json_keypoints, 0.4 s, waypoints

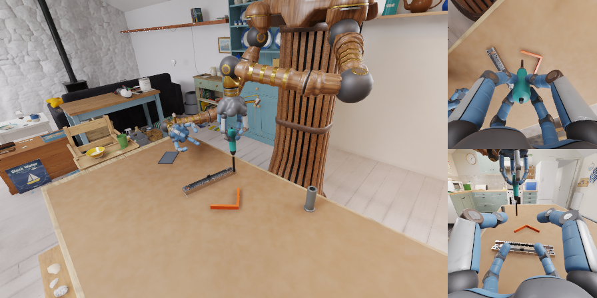R 652 -268 206, 9 100 0, 70 -6 -71, 90, tips 0 -55 179, 55 0 179, 0 55 179, -55 0 179. L 643 55 321, 1 -2 -100, -19 98 -2, 29, tips 0 22 177, 24 -2 177, -2 -27 178, -24 1 178. Base. Camera 1251 656 737, -59 -64 -49, -71 70 -7
{"right": {"points": [641.4, -387.2, 205.6, 613.3, -264.4, 245.0, 690.8, -270.9, 167.3], "thumb": [0.0, -54.8, 178.8], "index": [54.6, 0.1, 179.0], "middle": [0.1, 54.7, 179.1], "ring": [-54.8, -0.1, 178.7]}, "left": {"points": [641.8, 57.1, 441.1, 638.7, 78.8, 320.7, 647.7, 31.1, 321.6], "thumb": [0.0, 21.6, 177.4], "index": [24.0, -1.8, 177.3], "middle": [-2.4, -26.6, 177.6], "ring": [-24.2, 0.9, 178.1]}, "base": [0.0, 0.0, 0.000]}

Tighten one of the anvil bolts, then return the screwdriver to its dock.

{"right": {"points": [641.3, -386.3, 206.0, 613.3, -263.5, 245.4, 690.7, -270.1, 167.7], "thumb": [0.0, -54.9, 178.8], "index": [54.7, 0.1, 179.0], "middle": [0.1, 54.0, 179.0], "ring": [-55.1, -0.1, 178.6]}, "left": {"points": [607.9, 144.9, 457.8, 604.7, 159.9, 337.6, 611.1, 126.3, 338.1], "thumb": [0.0, -6.4, 159.3], "index": [-16.9, -4.6, 146.3], "middle": [0.7, 15.4, 147.5], "ring": [18.8, -0.9, 146.0]}}
